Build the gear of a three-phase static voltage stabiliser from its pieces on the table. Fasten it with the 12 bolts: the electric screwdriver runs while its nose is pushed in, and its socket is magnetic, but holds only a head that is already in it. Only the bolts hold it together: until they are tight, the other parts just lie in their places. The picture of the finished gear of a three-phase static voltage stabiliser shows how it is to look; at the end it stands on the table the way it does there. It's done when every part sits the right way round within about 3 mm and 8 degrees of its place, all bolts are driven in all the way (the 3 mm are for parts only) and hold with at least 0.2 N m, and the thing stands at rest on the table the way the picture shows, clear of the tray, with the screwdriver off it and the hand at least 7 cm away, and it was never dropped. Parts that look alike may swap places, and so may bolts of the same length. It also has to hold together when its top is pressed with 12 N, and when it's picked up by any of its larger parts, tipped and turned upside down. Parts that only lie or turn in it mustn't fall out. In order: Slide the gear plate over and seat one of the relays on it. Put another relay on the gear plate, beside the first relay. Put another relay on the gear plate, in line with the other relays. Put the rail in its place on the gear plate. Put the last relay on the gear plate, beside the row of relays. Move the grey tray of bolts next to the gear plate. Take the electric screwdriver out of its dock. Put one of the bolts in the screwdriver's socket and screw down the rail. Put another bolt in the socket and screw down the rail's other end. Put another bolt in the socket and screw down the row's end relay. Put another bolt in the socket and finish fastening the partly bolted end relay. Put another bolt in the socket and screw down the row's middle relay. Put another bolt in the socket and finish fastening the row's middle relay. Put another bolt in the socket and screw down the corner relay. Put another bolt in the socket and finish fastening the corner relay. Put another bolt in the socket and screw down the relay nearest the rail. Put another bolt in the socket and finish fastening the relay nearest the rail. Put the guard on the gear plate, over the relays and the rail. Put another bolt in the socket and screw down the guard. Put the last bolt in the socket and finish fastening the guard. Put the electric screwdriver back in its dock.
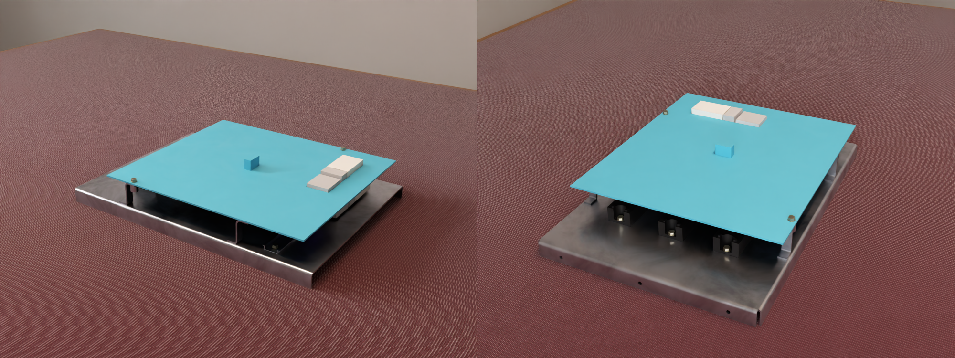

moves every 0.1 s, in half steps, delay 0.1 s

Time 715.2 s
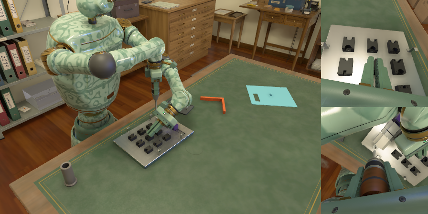C534 R496648500500600500514500401038e452586442 L488682459431557456445500584006e503633549

R475458484 L502506502
R463470463 L504500504
R454480444 L509488509
R445484433 L519466514
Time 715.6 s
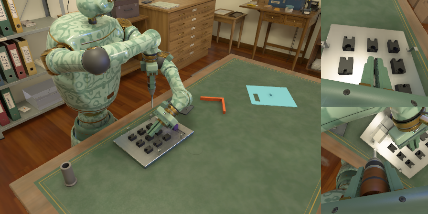C534 R489641494501600500514500401038e444582435 L489682459432558456445499584006e505632551

R439486431 L526450520500504494507
R437486433 L526458526495514482500
R437486433 L526472530492524469512
R440486429 L523484534491532457500
